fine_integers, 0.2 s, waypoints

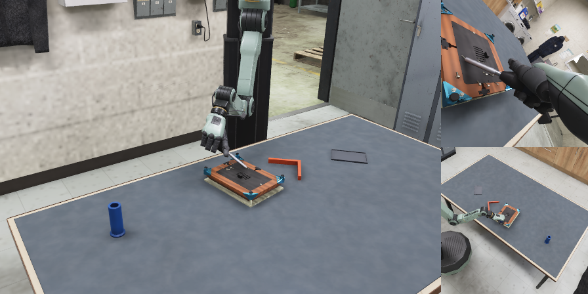R 667 -228 71, 14 -29 -94, 97 -17 20, 0, tips 80 115 94, 28 39 90, 7 36 73, -15 35 65. Base. Camera 2132 -265 836, -90 5 -44, 5 100 1
66670,-22768,7081,21769,17847,-1100,0,8006,11482,9441,2807,3936,8960,713,3601,7314,-1520,3509,6460,0,0,0

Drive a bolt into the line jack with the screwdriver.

66546,-22819,7243,21774,17860,-1148,0,7900,11450,9577,2838,4145,8188,680,4132,7022,-1591,3952,6078,-66,1,2
